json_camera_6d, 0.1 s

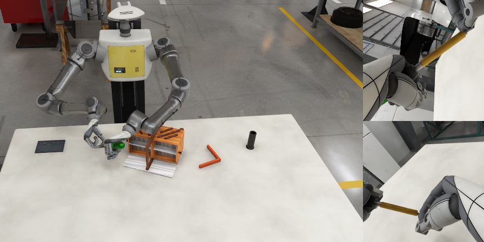R -394 127 1754, 65 76 -8, -72 58 -38, 0, tips 19 45 122, 20 56 124, 7 47 75, -11 45 66. L -323 185 1641, -7 99 -11, 85 12 52, 0, tips 22 -64 115, 22 -41 73, 6 -39 73, -10 -36 67. Base. Camera 1333, 5 -80 -60
{"right": {"position": [-0.394, 0.127, 1.754], "rotation": [0.244, -0.300, -0.922, -0.724, 0.576, -0.379], "gripper": 0.000, "thumb": [0.019, 0.045, 0.122], "index": [0.020, 0.056, 0.124], "middle": [0.007, 0.047, 0.075], "ring": [-0.011, 0.045, 0.066]}, "left": {"position": [-0.323, 0.185, 1.641], "rotation": [-0.527, 0.060, 0.848, 0.847, 0.116, 0.519], "gripper": 0.000, "thumb": [0.022, -0.064, 0.115], "index": [0.022, -0.041, 0.073], "middle": [0.006, -0.039, 0.073], "ring": [-0.010, -0.036, 0.067]}, "base": [0.000, 0.000, 0.000]}

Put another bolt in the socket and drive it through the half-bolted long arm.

{"right": {"position": [-0.395, 0.128, 1.753], "rotation": [0.243, -0.301, -0.922, -0.725, 0.576, -0.379], "gripper": 0.000, "thumb": [0.019, 0.048, 0.121], "index": [0.020, 0.053, 0.122], "middle": [0.007, 0.047, 0.074], "ring": [-0.011, 0.045, 0.066]}, "left": {"position": [-0.323, 0.184, 1.641], "rotation": [-0.527, 0.059, 0.848, 0.848, 0.114, 0.518], "gripper": 0.000, "thumb": [0.025, -0.071, 0.110], "index": [0.022, -0.049, 0.062], "middle": [0.006, -0.048, 0.062], "ring": [-0.010, -0.046, 0.058]}, "base": [0.000, 0.000, 0.000]}
